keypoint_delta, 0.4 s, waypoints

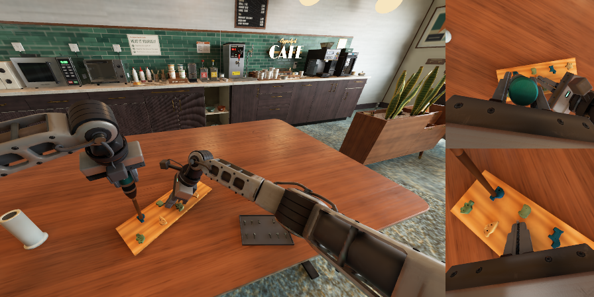R -188 439 371, -58 81 -10, -18 -1 98, 2. L -263 288 322, -21 92 34, 86 1 51, 33. Base. Head -10 31. Camera 462, 0 51 86, 100 0 0

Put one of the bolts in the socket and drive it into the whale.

R500513500506504496505504504 L499499501493501493510501503 B500500500
